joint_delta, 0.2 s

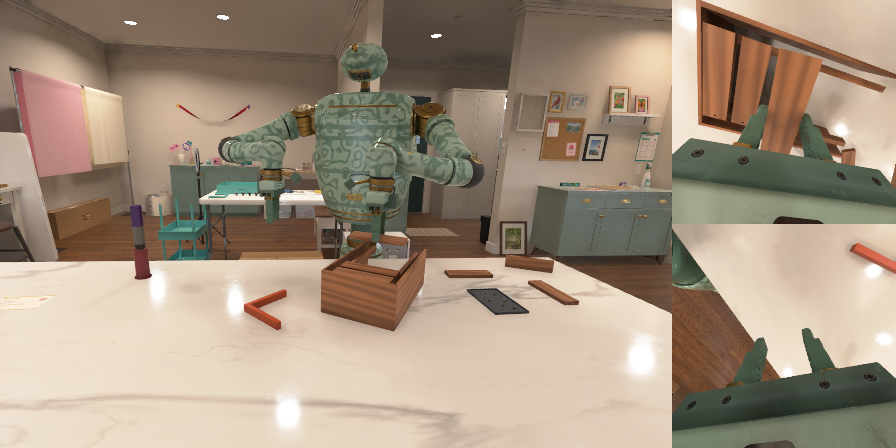R joints 62 47 -72 116 104 -114 2, 399 -201 187, 1 0 -100, 98 17 0, 48. L joints 57 29 -59 95 104 -127 5, 475 157 186, -1 -1 -100, -100 7 1, 43. Torso joints 390. Base. Camera 1347 317 417, -93 -30 -23, -31 95 2

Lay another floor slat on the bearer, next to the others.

L473494505487457526471490 B500500500
